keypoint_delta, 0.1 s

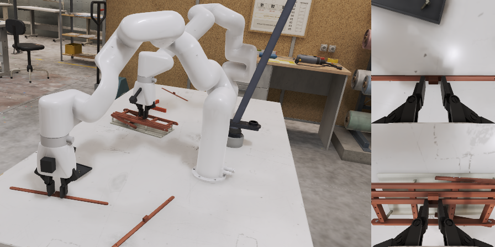R -145 517 1492, 0 100 -2, -90 0 43, 17. L -325 562 870, 0 100 1, 99 0 -13, 30. Camera 593, 4 35 94, 99 -10 0

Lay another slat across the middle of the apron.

R500502500494500503506500497 L500500500480500503520500498
